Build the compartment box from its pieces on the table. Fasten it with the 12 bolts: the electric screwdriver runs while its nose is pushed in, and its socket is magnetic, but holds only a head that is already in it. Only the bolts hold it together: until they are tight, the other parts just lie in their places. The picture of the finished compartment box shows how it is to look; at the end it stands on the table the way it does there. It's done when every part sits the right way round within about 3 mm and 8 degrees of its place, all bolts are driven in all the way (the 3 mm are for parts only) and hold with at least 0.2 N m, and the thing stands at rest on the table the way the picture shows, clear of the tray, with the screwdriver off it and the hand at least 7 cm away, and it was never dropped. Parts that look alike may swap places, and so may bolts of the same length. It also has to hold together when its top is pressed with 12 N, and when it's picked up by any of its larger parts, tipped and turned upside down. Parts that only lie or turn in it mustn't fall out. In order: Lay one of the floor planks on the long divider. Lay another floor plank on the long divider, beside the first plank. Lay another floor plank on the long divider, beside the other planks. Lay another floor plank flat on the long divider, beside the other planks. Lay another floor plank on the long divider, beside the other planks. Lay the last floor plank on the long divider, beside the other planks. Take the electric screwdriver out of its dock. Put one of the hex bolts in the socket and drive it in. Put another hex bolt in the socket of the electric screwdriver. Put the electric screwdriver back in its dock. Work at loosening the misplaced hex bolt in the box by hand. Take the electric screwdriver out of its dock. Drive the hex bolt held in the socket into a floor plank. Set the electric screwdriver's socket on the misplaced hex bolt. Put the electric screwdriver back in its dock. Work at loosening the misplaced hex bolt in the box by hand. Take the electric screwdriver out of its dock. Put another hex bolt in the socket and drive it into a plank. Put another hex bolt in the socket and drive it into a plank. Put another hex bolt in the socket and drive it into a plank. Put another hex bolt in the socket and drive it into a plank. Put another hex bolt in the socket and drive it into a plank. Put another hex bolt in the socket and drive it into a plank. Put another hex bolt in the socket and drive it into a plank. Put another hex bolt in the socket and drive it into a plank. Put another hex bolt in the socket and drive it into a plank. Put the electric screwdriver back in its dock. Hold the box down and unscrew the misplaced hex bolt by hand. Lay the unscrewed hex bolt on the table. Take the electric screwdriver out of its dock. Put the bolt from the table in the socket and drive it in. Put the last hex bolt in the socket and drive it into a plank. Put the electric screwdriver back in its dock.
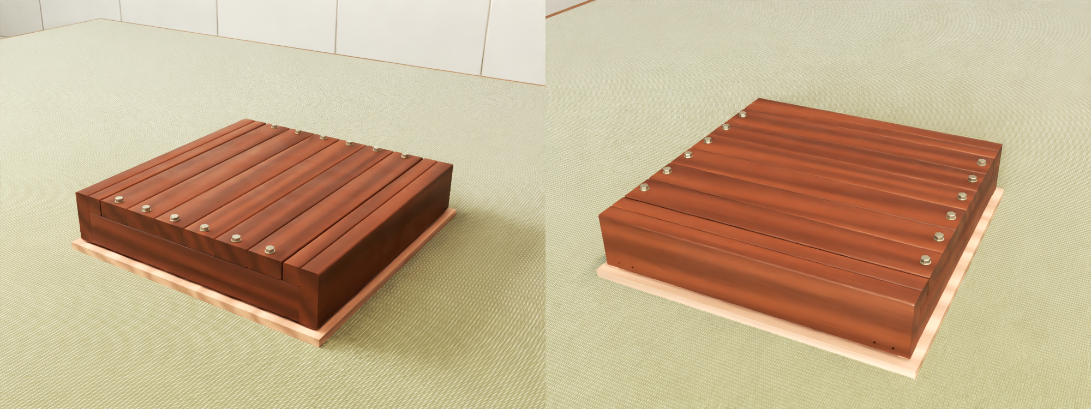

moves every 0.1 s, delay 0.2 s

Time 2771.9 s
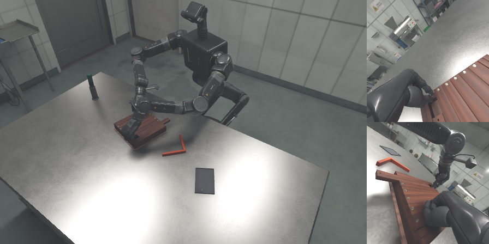C544 R433759532500593464496464407000t534568598i521543563m505540564r490538559l478537555e418716648 L426754480500600500576500565000t510463625i520450625m506455569r490458561l478460556e519722514

hold
Lt499503500i498491502
Lt499506500i497487502
Lt498506500i498488501
Lt495503500i502492500
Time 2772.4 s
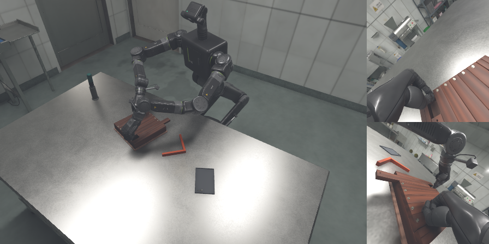C544 R433760532500593464495464407000t534568598i521543563m505540564r490538559l478537555e418716648 L425754480500600500576500565000t517462625i518453624m506455569r490458561l478460556e519722514

Lt491499500i507499499
Lt490495500i509503500
Lt493494500i506505500
Lt499493500i501506499
Lt504491499i496509498
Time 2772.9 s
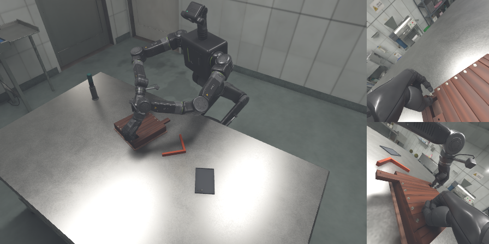C544 R433760532500593464496464407000t534568598i521543563m505540564r490538559l478537555e418716648 L426754479500600500576500565002t508466625i523444626m506455569r490458561l478460556e520722514

Lt507490498i495511497
Lt507494499i496506498
Lt508495499
hold
Lt507493498i498505498
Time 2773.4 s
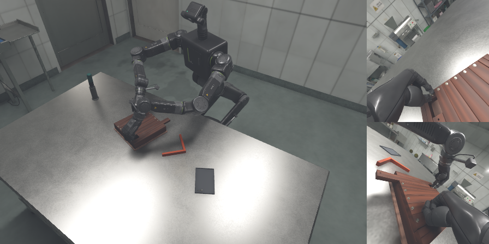C544 R433760532500593464496464407000t534568598i521543563m505540564r490538559l478537555e418716648 L426754480500600500576500565000t509461625i522450625m506455569r490458561l478460556e520722514

Lt507491497i498506497
Li498507497
Li498508497
Lt505489496
hold
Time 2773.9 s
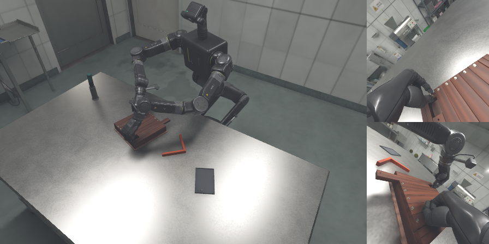C544 R433760532500593464496464407000t534568598i521543563m505540564r490538559l478537555e418716648 L426754480500600500576500565000t514463625i519447626m506455569r490458561l478460556e520722514

Lt501500499i500499500
Lt499504500i499496500
Lt499504500i499495500
Lt497503500i502497500
Lt493500500i506499500
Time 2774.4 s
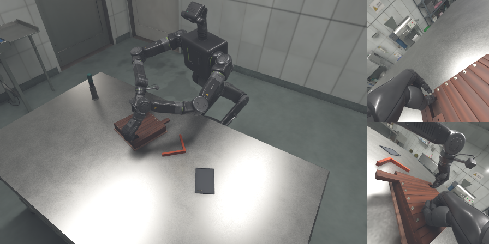C544 R433760532500593464496464407000t534568598i521543563m505540564r490538559l478537555e418716648 L426754480500600500576500565000t517465625i516445626m506455569r490458561l478460556e520722514

Lt490496500i509503500
Lt491494500i508505500
Lt496493499i503506499
Lt503492499i498508498
Rt497488509 Lt506490498i495511497
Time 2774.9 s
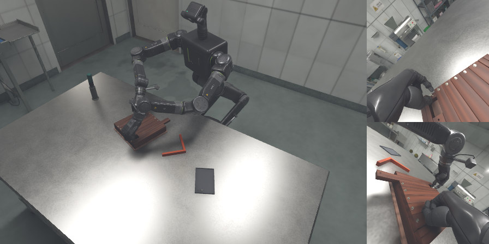C544 R433760532500593464496464407000t534568598i521543563m505540564r490538559l478537555e418716648 L426754480500600500576500565000t507465626i525444626m506455569r490458561l478460556e520722514

Lt508494499i495509498
hold
Li498505498
Lt507493498i498506497
Rt498489510 Lt507492497i498506497
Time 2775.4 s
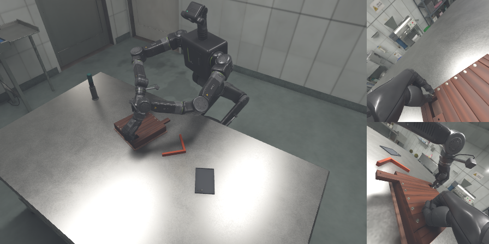C544 R433759532500593464496464407000t534568598i521543563m505540564r490538559l478537555e418716648 L426754480500600500576500565000t510461625i522449626m506455569r490458561l478460556e520722514

Lt507491497i497507497
hold
Lt506490497
Lt505489496
Lt502490496
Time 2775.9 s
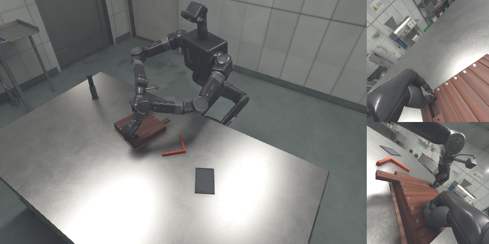C544 R433759532500593464496464407000t534568598i521543563m505540564r490538559l478537555e418716648 L426754480500600500576500565000t513463625i518447626m506455569r490458561l478460556e520722514

Lt500494498i500505498
Lt499502499i499498499
Lt500505500i499494500
Lt499504500
Rt498489509
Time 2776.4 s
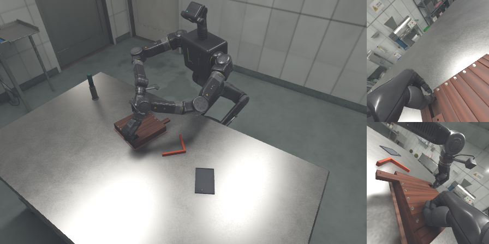C544 R433759532500593464496464407000t534568598i521543563m505540564r490538559l478537555e418716648 L426754480500600500576500565000t517464625i517446626m506455569r490458561l478460556e520722514

Lt498501500
Li501500500
Lt501500500i500499500
Lt500499500i499499500m500500502r500500502l500500501
Lr500502504l501502503
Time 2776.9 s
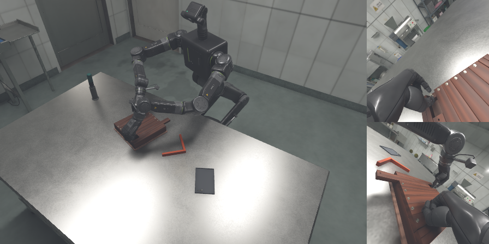C544 R433759532500593464496464407000t534568598i521543563m505540564r490538559l478537555e418716648 L426754479500600500576500565005t515468625i516441626m506455569r490458561l478460556e520722514

Li499499500m500500502
Lt500501500i500498500m500500502r500501503l500501502
Lr500500501
Ll500499501
Lm500501501
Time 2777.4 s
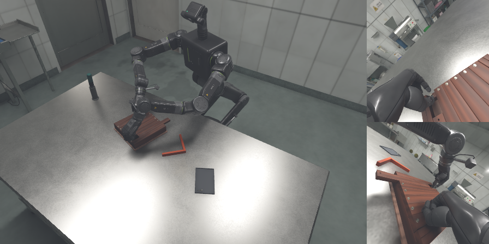C544 R433759532500593464496464407000t534568598i521543563m505540564r490538559l478537555e418716648 L426754480500600500576500565005t515467625i516440626m506455572r490460566l479462559e520722514

hold
Lm500501501
hold
hold
hold
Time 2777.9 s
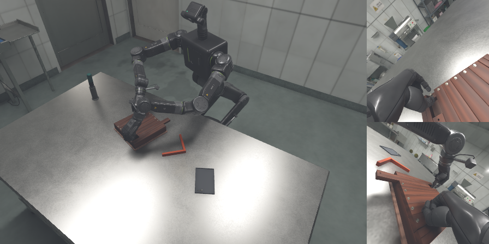C544 R433759532500593464496464407000t534568598i521543563m505540564r490538559l478537555e418716648 L426754480500600500576500565006t515468625i516439626m506456574r490460566l479461560e520722514

Rt499488509
hold
hold
hold
hold
hold
hold
hold
hold
hold
Rt498489509
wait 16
Rt498489510
hold
hold
hold
hold
hold
hold
hold
Rt497488509
hold
hold
hold
Rt498488509
hold
hold
hold
hold
hold
hold
hold
hold
hold
hold
hold
hold
hold
hold
hold
Rt498489510
hold
hold
Lt500495500i500505500
Lt500494500i500506500
Lt500494500i501506500
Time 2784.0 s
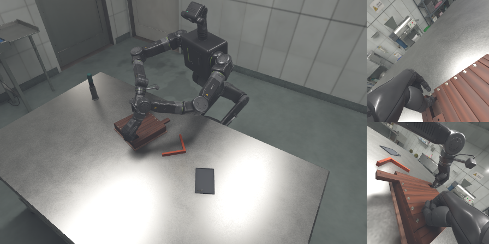C544 R433759532500593464496464407000t534568598i521543563m505540564r490538559l478537555e418716648 L426754480500600500576500565005t515468625i516439626m506456574r490460566l479461560e520722514

Lt500499500i501506500
Lt500496499i500503499
Lt501491497i501507497m500500498r500500498l500500498
Lt501488496i501508496m500500497r500500497
Lm500500497r500500497l501500497
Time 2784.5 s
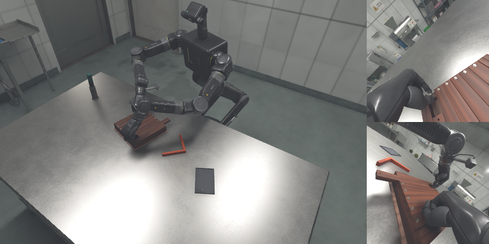C544 R433759532500593464496464407000t534568598i521543563m505540564r490538559l478537555e418716648 L426754480500600500576500565000t515464625i516445626m506456574r490460566l479461560e520722514

Lt501490497m500500497r500500497
Lm500500497r500500497l501499498
Rt498489509 Lm500500497r500500497l500500498
Lm500500497r500500497l500500498
Lm500500497l500500498
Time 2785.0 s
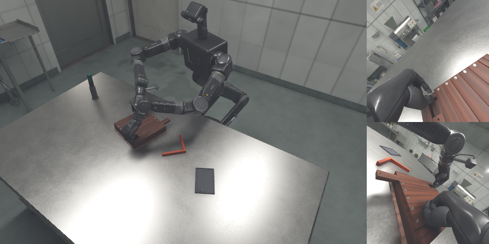C544 R433759532500593464496464407000t534568598i521543563m505540564r490538559l478537555e418716648 L426754480500600500576500565000t515463625i516446625m506456569r490460561l479460556e520722514

Lm500500497r500499497l500499498
Rt498488509 Lm500500497l500499498
Ll500499498
Lm500499498r499499499
Ll500499499
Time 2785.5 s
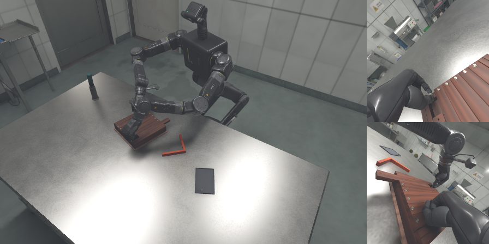C544 R433759532500593464496464407000t534568598i521543563m505540564r490538559l478537555e418716648 L426754480500600500576500565000t515463625i516446625m507456564r490459557l479459552e520722514

Lr500498499
hold
hold
hold
hold
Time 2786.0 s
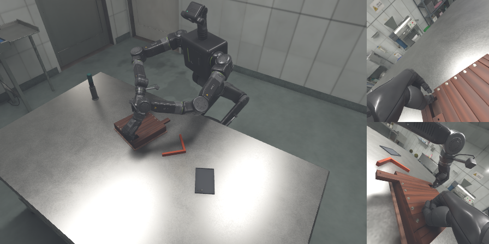C544 R433759532500593464496464407000t534568598i521543563m505540564r490538559l478537555e418716648 L426754480500600500576500565000t515463625i516446625m507455563r490457556l478458551e520722514

Rt499488509 Lt501491497i501508497m500500501
Lt500500499i500500499m500500502r500500501l500500501
Lt500505500i501495500r500501502l500501502
Lt497504500i502496500m500500502r500501503
Lt494501500i505498500m500500502l501501502
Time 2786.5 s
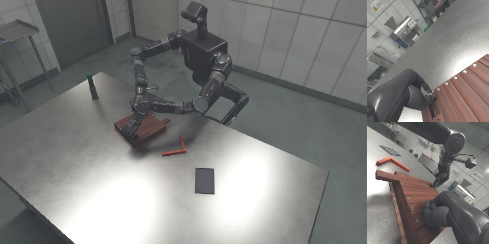C544 R433759532500593464496464407000t534568598i521543563m505540564r490538559l478537555e418716648 L426754480500600500576500565000t515464624i516445625m507455564r490457557l478458552e520722514

Lt492497500i508502500m500500502r500500502
Lt492495500i507504500m500500502l500500502
Lt497494500i503505500r500500501
Lt502492499i498507499m500500501r500500501l500500501
Rt498489510 Lt506490499i495510498m500500501
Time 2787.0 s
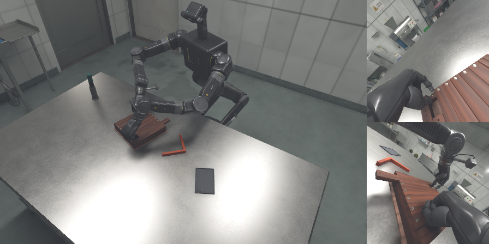C544 R433760532500593464496464407000t534568598i521543563m505540564r490538559l478537555e418716648 L426754480500600500576500565000t507464625i526444625m507455567r490458560l478459555e520722514

Lt507491498i495511497r500500501
Lt508495499i498505498
Lt508495499i498505498m500500501
Ll500500501
Lt508493498i498506497
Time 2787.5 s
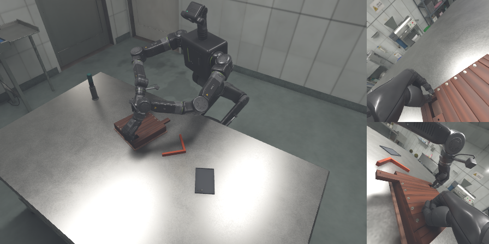C544 R433760532500593464496464407000t534568598i521543563m505540564r490538559l478537555e418716648 L426754480500600500576500565000t509461625i522449625m507455569r490458561l478459555e520722514

Lt507492497i498507497r500500501
Lt507491497
Li499508497
Lt506490497
hold
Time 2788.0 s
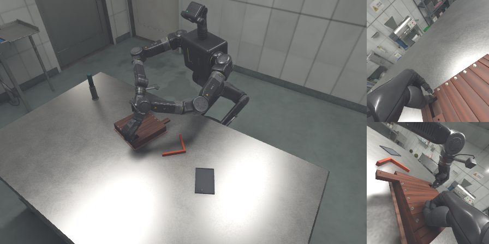C544 R433759532500593464496464407000t534568598i521543563m505540564r490538559l478537555e418716648 L426754480500600500576500565000t513463625i518447626m507455569r490458562l478459556e520722514

Lt502502500i499497500
Lt501504500i499495500
Lt500504499
Lt495502500i503498500
Lt492498500i507501500
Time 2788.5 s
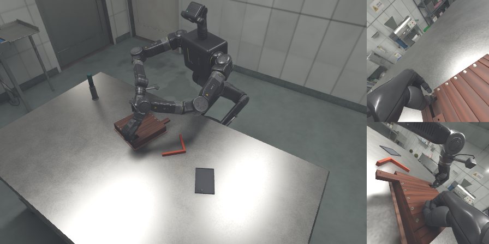C544 R433759532500593464496464407000t534568598i521543563m505540564r490538559l478537555e418716648 L426754480500600500576500565002t515466625i516443625m507455569r490458562l478459556e520722514

Lt491495500i509504500
Rt498488509 Lt495494499i506505499
Lt500493500i500506499
Lt505491499i496509498
Lt507490498i495511497
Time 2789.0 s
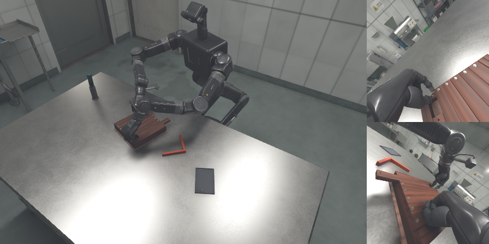C544 R433759532500593464496464407000t534568598i521543563m505540564r490538559l478537555e418716648 L426754479500600500576500565000t507463625i526445626m507455569r490458562l478459556e520722514

Lt508494499i497506498
hold
Lt508495499i498505498
Lt507493497
Lt507492497i497506497
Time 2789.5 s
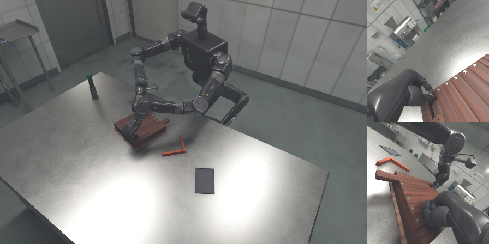C544 R433759532500593464496464407000t534568598i521543563m505540564r490538559l478537555e418716648 L426754480500600500576500565000t510461625i522449625m507455569r490458562l478459556e520722514

Lt507492497
Lt507491497i498508496
hold
hold
Lt501501499i499498500
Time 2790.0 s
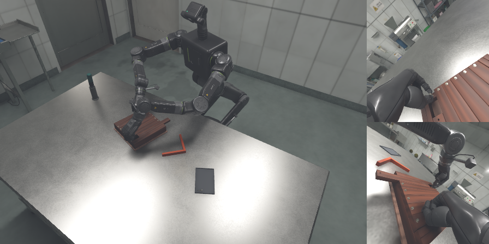C544 R433759532500593464496464407000t534568598i521543563m505540564r490538559l478537555e418716648 L426754480500600500576500565000t514463625i517447625m507455569r490458562l478459556e520722514

Lt500504499i499495500
Lt500504500
Lt497503500i502497500
Lt493500500i506500500
Lt491496500i509503500
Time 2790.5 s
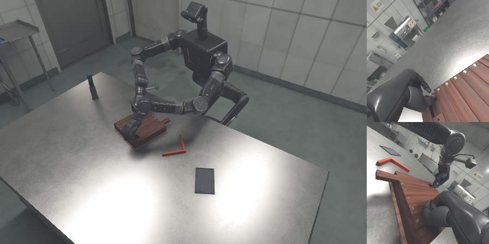C544 R433759532500593464496464407000t534568598i521543563m505540564r490538559l478537555e418716648 L426754480500600500576500565003t515467625i516442625m507455569r490458562l478459556e520722514

Lt493494500i508505500
Lt498494500i502506500
Rt497488510 Lt503492499i497508498
Lt507490499i495511497
Lt508494499i496507498
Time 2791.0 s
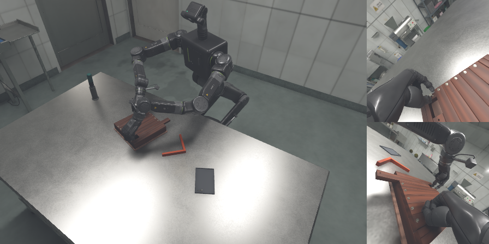C544 R433759532500593464496464407000t534568598i521543563m505540564r490538559l478537555e418716648 L426754479500600500576500565000t507462625i526446626m507455569r490458562l478459556e520722514

Lt508495499
hold
Lt507493498i498505497
Lt507492497i498506497
Rt498488509 Lt506491497i498506497
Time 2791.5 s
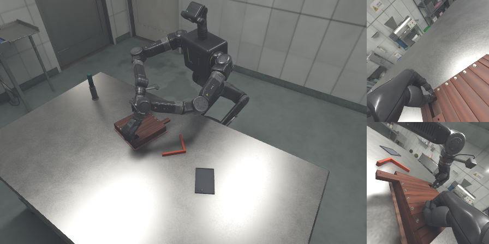C544 R433759532500593464496464407000t534568598i521543563m505540564r490538559l478537555e418716648 L426754480500600500576500565000t511462626i521449625m507455569r490458562l478459556e520722514

Li498506497
Lt503490496
hold
Lt497504500i499496501
Lt496507501i499494501
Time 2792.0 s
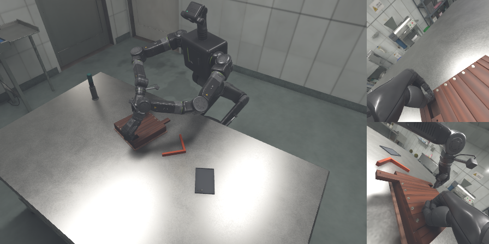C544 R433760532500593464495464407000t534568598i521543563m505540564r490538559l478537555e418716648 L425754480500600500576500565000t520459624i517450624m507455569r490458562l478459556e519722514

Lt496509501i499493501
Lt495505500i500495500
Lt493501500i504498500
Lt491497500i508502500
Lt491495500i508505500
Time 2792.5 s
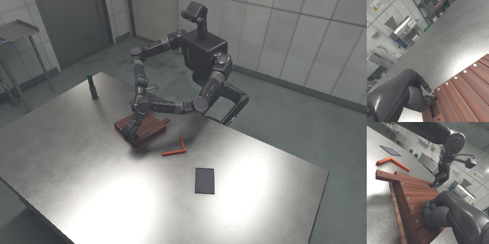C544 R433759532500593464496464407000t534568598i521543563m505540564r490538559l478537555e418716648 L426754479500600500576500565004t515467624i517442625m507455569r490458562l478459556e520722514

Rt498489510 Lt496494500i505505500
Lt501493500i499507499
Lt505490499i496510498
Lt507490498i495511497
Lt508495499i497505498
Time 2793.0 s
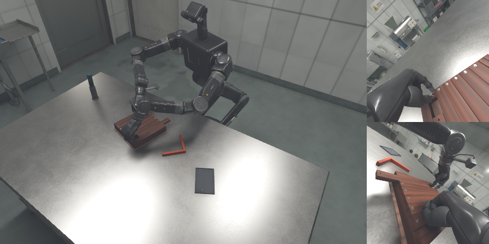C544 R433759532500593464496464407000t534568598i521543563m505540564r490538559l478537555e418716648 L426754479500600500576500565000t508461625i524448625m507455569r490458562l478459556e520722514

Lt508495499
Li498505497
Lt508493497i498506497
Lt507492497i498506497
Li498507497
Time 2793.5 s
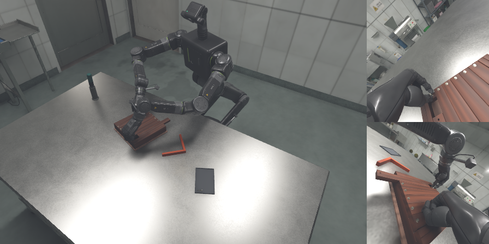C544 R433759532500593464496464407000t534568598i521543563m505540564r490538559l478537555e418716648 L426754480500600500576500565000t511462626i521448625m507455569r490458562l478459556e520722514

Lt506490497i498507497
Rt498489509
hold
Lt499501499i499498500
Lt498505499i499494500
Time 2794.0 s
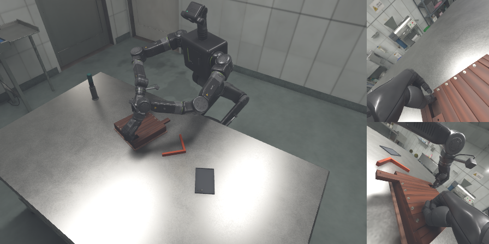C544 R433759532500593464496464407000t534568598i521543563m505540564r490538559l478537555e418716648 L426754480500600500576500565000t516463625i517447625m507455569r490458562l478459556e520722514

Rt498488509 Lt497505500i500494500
Lt495502500i503497500
Lt492499500i507501500
Lt490496500i508504500
Lt493494500i506505500
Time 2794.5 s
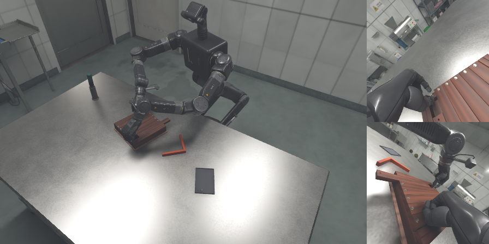C544 R433759532500593464496464407000t534568598i521543563m505540564r490538559l478537555e418716648 L426754479500600500576500565004t513467625i518441625m507455569r490458562l478459556e520722514

Lt499493500i501506500
Lt504491499i497508499
Lt507490498i495511497
Lt508494499i497506498
Li498505498
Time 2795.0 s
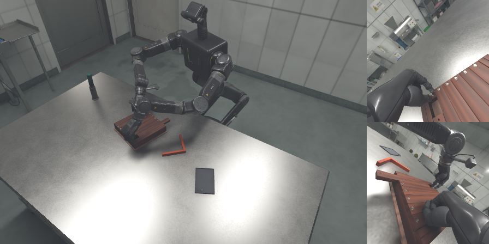C544 R433759532500593464496464407000t534568598i521543563m505540564r490538559l478537555e418716648 L426754479500600500576500565000t508460625i523449625m507455569r490458562l478459556e520722514

Lt508495499i498505498
Li498506497
Lt507492497i498506497
Li498507497
Lt506490497i498507497
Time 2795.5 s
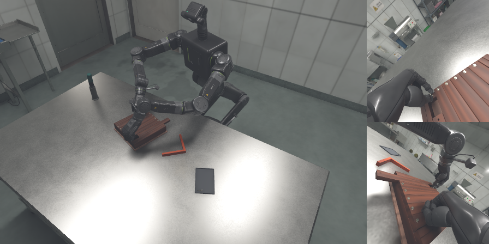C544 R433759532500593464496464407000t534568598i521543563m505540564r490538559l478537555e418716648 L426754480500600500576500565000t512463626i520448625m507455569r490458562l478459556e520722514

Lt506490497
hold
Lt500500499i499498500
Lt499504499i499495500
Lt498505500i499494500
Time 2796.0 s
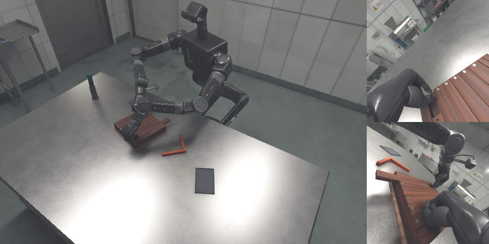C544 R433759532500593464496464407000t534568598i521543563m505540564r490538559l478537555e418716648 L426755480500600500576500565000t518463625i517447625m507455569r490458562l478459556e520722514

Lt496503500i501496500
Lt493500500i505499500
Lt490497500i508503500
Lt492495500i508505500
Lt497494500i504506500
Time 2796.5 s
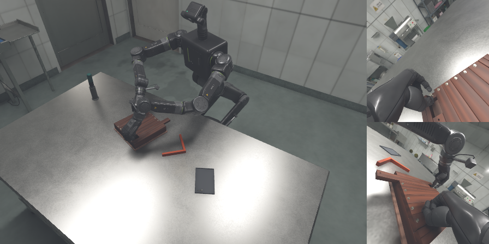C544 R433759532500593464496464407000t534568598i521543563m505540564r490538559l478537555e418716648 L426754479500600500576500565004t511467625i520441625m507455569r490458562l478459556e520722514

Lt503492499i499507499
Lt506490498i495511497
Lt507490498i495511496
Lt508495499i497505498
L500499500t508495499
